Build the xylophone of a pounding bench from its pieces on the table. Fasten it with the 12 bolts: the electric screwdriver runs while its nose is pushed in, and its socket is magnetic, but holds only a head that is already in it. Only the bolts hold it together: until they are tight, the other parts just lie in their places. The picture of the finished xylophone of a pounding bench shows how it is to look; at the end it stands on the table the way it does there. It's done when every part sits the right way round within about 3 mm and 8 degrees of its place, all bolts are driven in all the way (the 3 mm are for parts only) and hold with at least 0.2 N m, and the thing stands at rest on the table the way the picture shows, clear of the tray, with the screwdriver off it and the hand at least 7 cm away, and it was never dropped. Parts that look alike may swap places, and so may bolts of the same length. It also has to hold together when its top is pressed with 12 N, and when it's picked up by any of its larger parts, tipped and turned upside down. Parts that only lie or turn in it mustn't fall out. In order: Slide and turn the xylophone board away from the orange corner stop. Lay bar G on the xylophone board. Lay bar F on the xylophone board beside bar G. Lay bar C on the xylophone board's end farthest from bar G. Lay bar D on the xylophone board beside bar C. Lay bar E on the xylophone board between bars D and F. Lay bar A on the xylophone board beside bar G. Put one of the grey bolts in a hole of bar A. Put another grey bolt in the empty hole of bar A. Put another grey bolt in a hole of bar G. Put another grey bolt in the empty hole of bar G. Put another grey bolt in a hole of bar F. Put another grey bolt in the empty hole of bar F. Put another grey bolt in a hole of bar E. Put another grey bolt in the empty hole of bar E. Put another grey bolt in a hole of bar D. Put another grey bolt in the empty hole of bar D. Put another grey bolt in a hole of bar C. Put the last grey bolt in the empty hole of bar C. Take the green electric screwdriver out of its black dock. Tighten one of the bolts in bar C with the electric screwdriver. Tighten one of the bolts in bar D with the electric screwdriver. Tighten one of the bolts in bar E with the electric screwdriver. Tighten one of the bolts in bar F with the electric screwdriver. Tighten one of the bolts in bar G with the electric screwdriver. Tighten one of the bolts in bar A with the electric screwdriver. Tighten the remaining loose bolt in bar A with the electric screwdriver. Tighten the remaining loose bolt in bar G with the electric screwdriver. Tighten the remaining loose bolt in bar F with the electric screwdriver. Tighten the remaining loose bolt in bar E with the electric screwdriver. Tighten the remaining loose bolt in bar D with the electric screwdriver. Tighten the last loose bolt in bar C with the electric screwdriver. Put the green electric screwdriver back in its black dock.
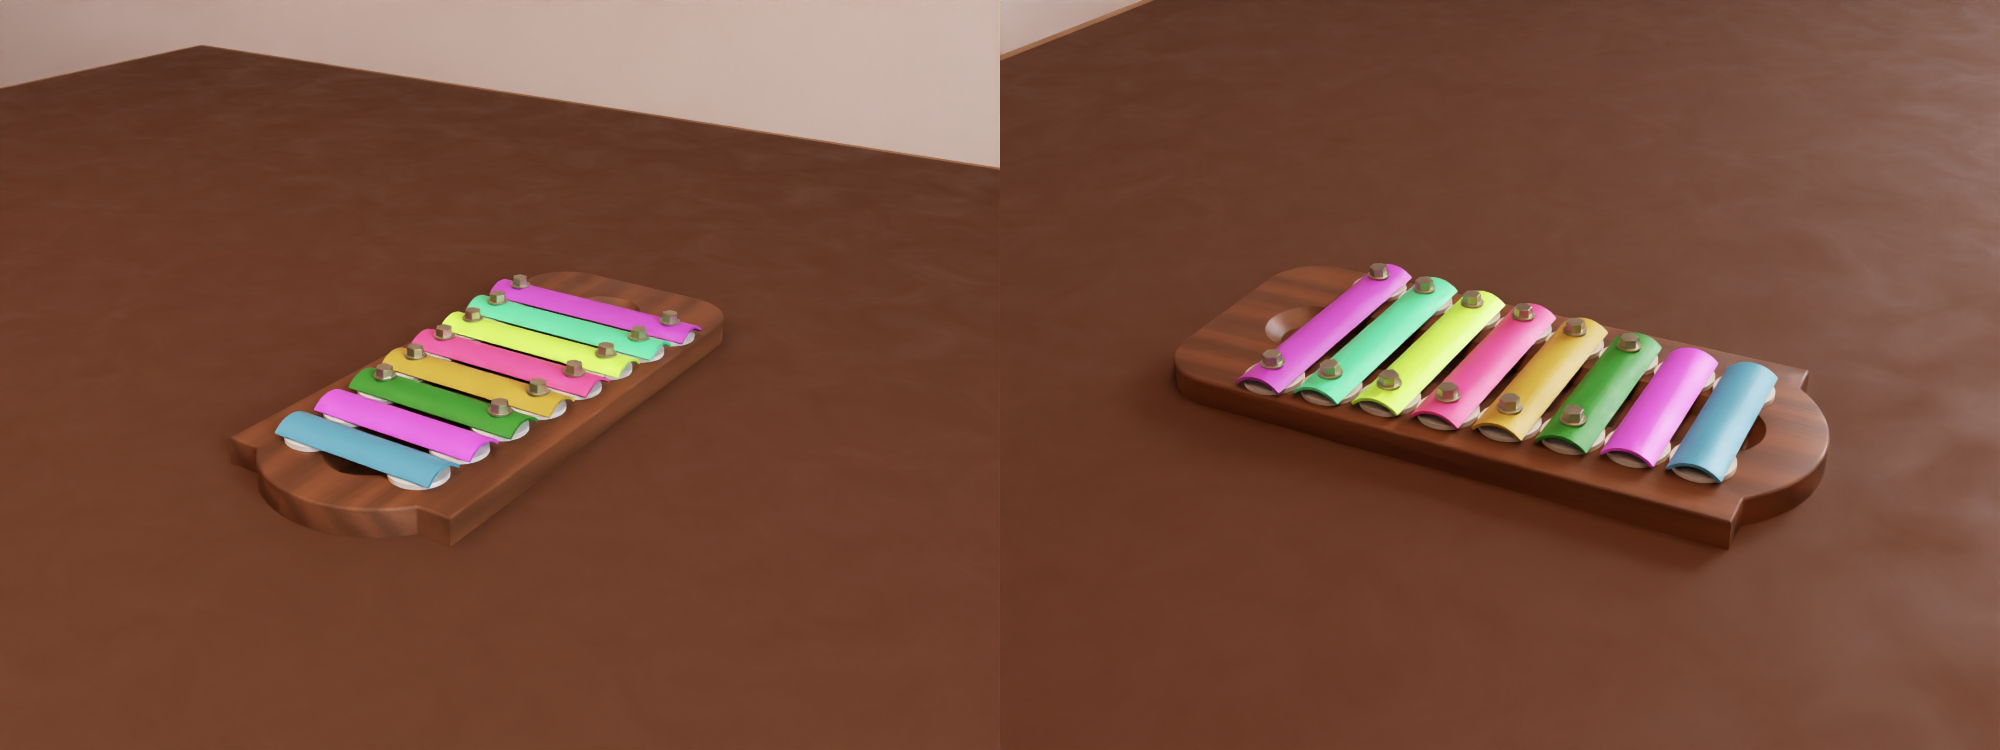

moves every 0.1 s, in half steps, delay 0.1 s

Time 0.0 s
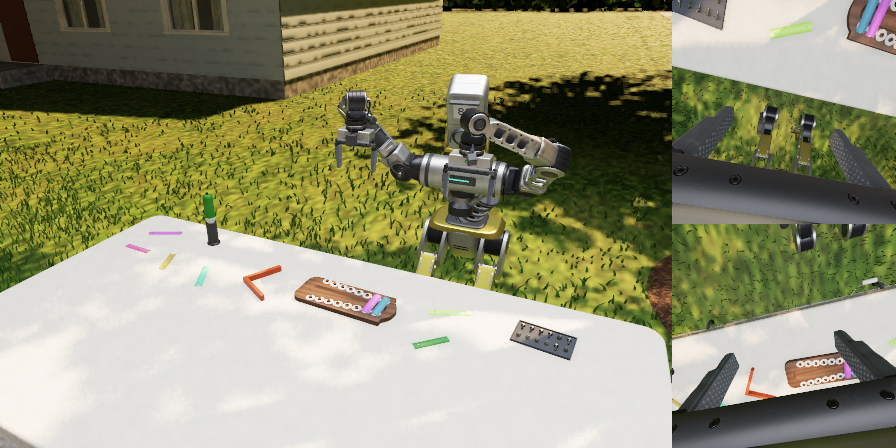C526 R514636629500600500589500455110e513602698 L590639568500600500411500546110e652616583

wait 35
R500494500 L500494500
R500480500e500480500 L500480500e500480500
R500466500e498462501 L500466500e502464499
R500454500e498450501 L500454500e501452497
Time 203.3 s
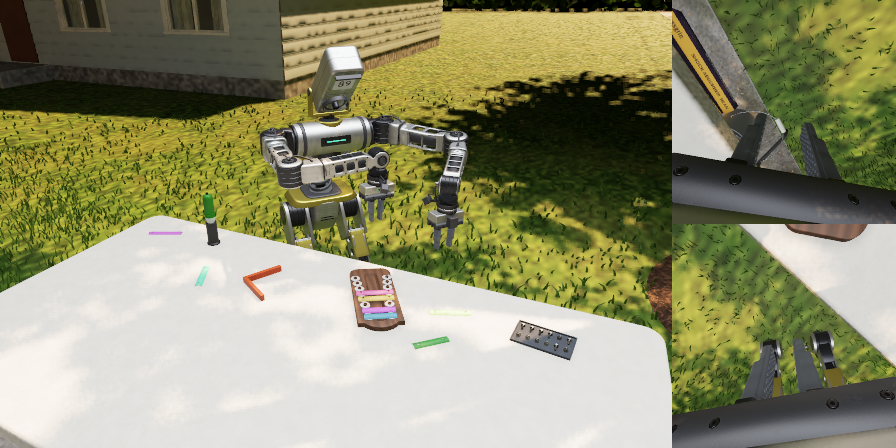C526 R534682639497600498412497452022e470632619 L590701625497600498588503548040e607633703

R510500507498496499500 L511500514500496500500 B449496578
R508500507500496500500 L511500513502496501500 B447496580
R507500507 L507498512 B447496580
L502498507 B447496581
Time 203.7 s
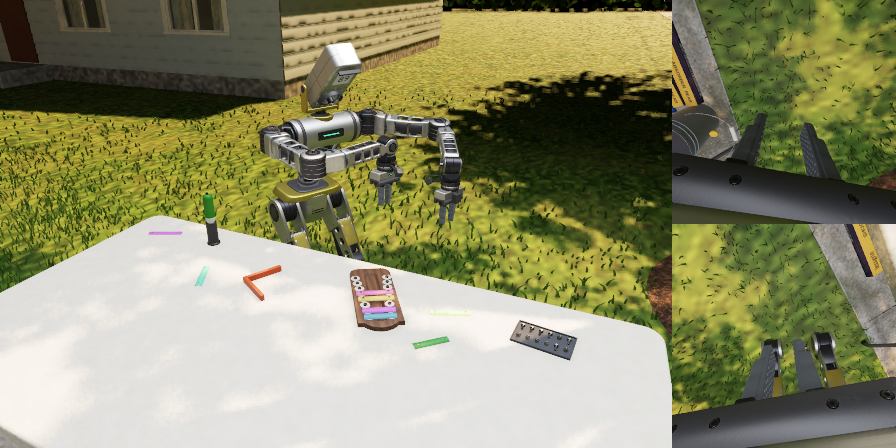C526 R542682675498600497429496430022e485632640 L600701676498600497572504570040e596633755

R502500501 L500500503 B447496580
L500500500 B448496578
R497498497 L499500496 B450497576
R496500493 L497500490 B453497573
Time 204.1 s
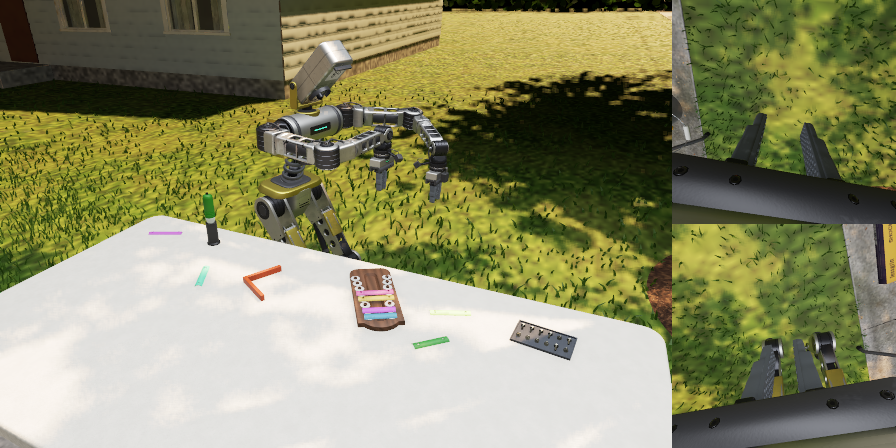C526 R540682710499600496448496415022e493632662 L596701726498600497553504585040e573633801

R496500491502502499500 L498500487500502500500 B456497568
R494500487502504499500 L497500481500504500500 B459497563
R494500485500504500500 L496500477502504499500 B462498557
R494502483500504500500 L498500474502504499500 B466499551
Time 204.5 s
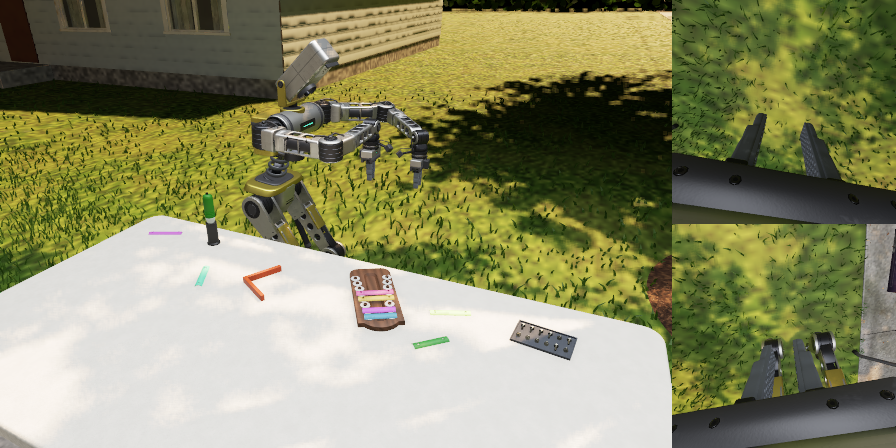C526 R531682736500600497464497407022e494632677 L582701761499600497536504593040e547633829

R494502481500506500500 L501500473500506500500 B471499544
R495500478500506500500 L499500470500506500500 B476499536
R493500477500506500500 L500502466500506500500 B482499528
R494500477500506500500 L500502464500506500500 B487500521
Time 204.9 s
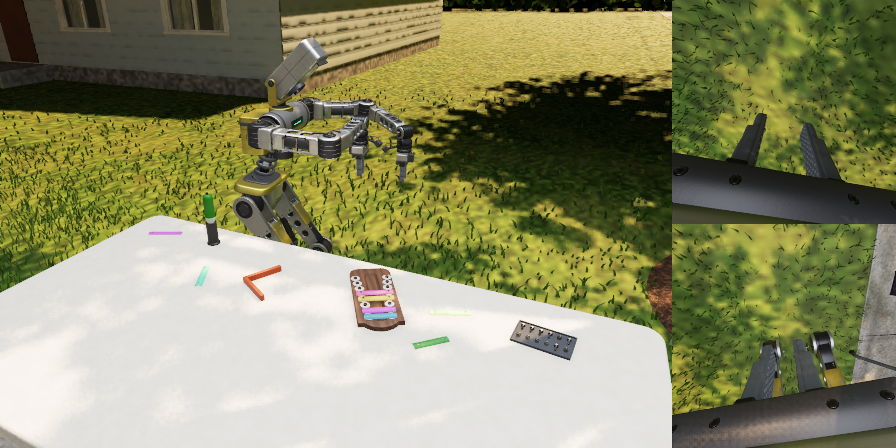C526 R522682748501600496473497404022e492632684 L571701778500600497528503596040e530633839

R496500476500508500500 L501502464500508500500 B492500512
R495500476500508500500 L501500464500508500500 B496500503
R492502473501508502500 L502500460500508500500 B494500492
R491502471501508502500 L501500454500508500500 B485501480
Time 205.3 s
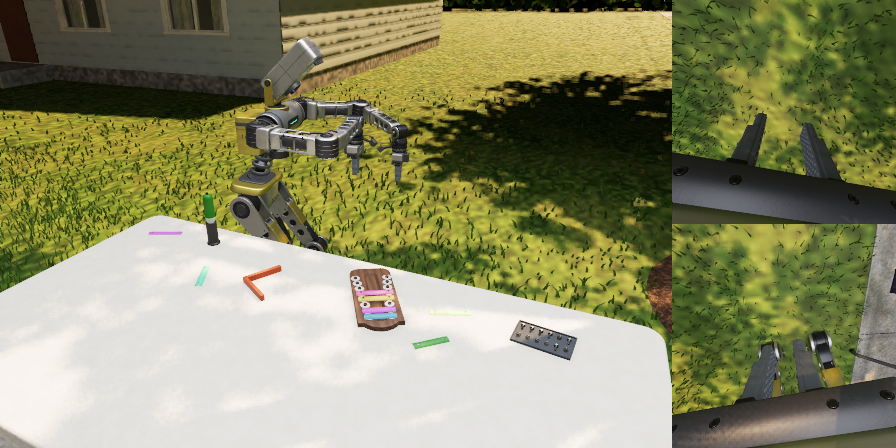C526 R518682746501600496470497405022e487633681 L568701775499600497531503595040e528634834

R488498468500510500500 L497498451500510500500 B474501468
R483498468499510498500 L494496449499510498500 B465501457
R483500466500510500500 L492498448499510498500 B457502447
R484500470500510500500 L491498452500510500500 B451503439
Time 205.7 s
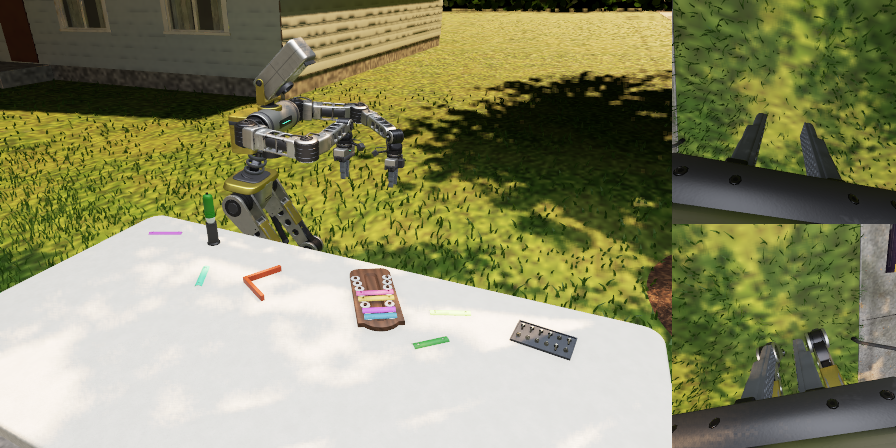C526 R500682733500600496453497412022e457633673 L554701752499600497547504588040e521635815

R485498476500508500500 L488498459500508500500 B446503433
R485500481500506500500 L489500465499506498500 B443503428
R486500485500506500500 L489500474499506498500 B441504425
R492500491 L492498484 B440505425
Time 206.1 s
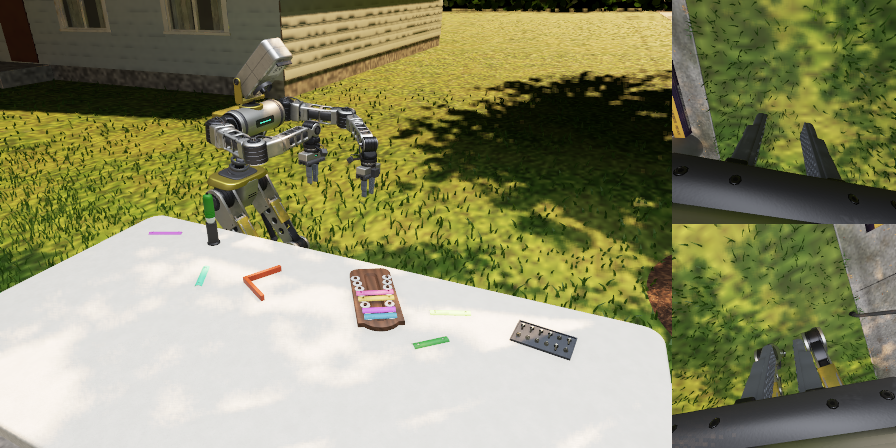C526 R463682724499600497431497428022e407633675 L521701727498600497570503572040e502635796

R496500498498502501500 B441504427
R501500502498500501500 L501500502 B445504430
R507500504500498500500 L507502507 B450503435
R513500507500496500500 L516502515500496500500 B456503443
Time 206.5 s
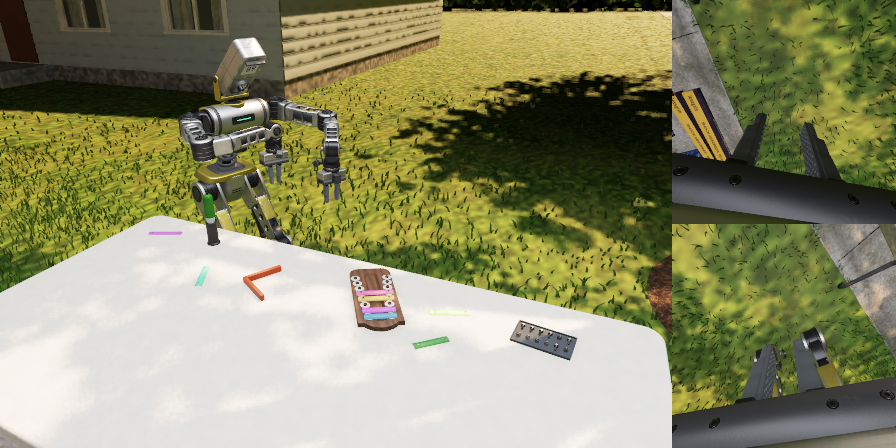C526 R427682727498600497416497446022e364633692 L484701717497600498584503554040e483635789

R518500510500494500500 L520500523500494500500 B462502453
R525500514499492502500 L526500528500494500500e522490527 B470501463
R528500516499492502500 L532502531500492500500 B480500474
R529502515500492500500 L535502534500490500500 B490500486
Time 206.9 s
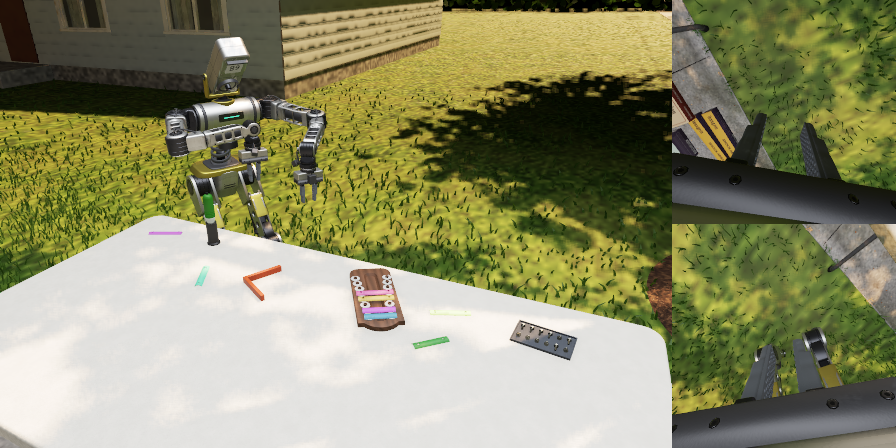C526 R411682735498600497412497453022e347633706 L467701720498600498589503546040e476634793

R529502514502490501500 L534502535502490501500 B499500493
R523500513502492501500 L524500525 B508500487
R504500501500500500500 L502502501 B515500473
R482502487501506498500 L479502477500506500500 B521499458
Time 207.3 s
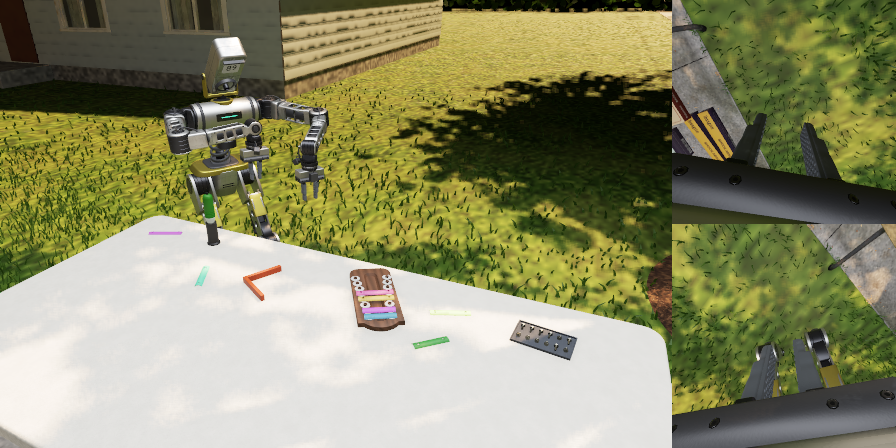C526 R413682735497600497412496452022e348633706 L469701721497600498588503547040e480634790

R469502482501510498500 L465500465500510500500 B527498446
R468500484500510500500 L460500464500510500500 B532498438
R474500489500510500500 L465502472500510500500 B535498432
R480500496500508500500 L473500482500508500500 B536498429
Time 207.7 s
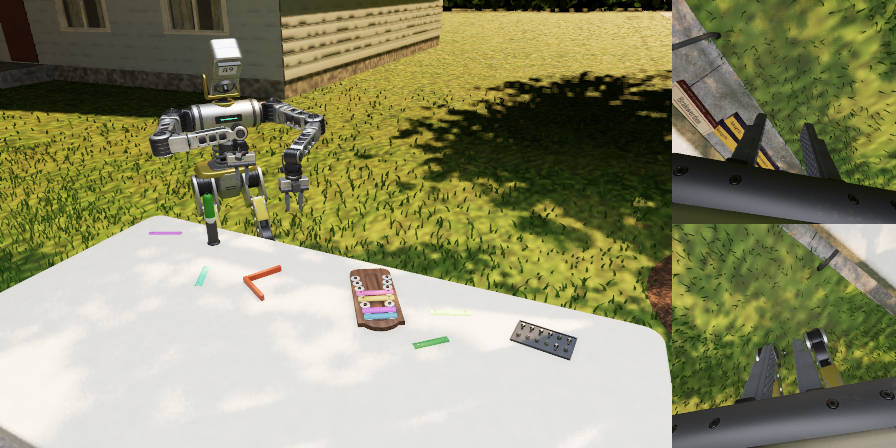C526 R398682715497600498403497474022e326633699 L449701688497600499597503525040e472634751

R486500497 L481498489 B536497428
R494500500 L491500495 B534497432
R502500500 L504500501 B531498439
R512500502500498500500 L519500508500496500500 B526499449
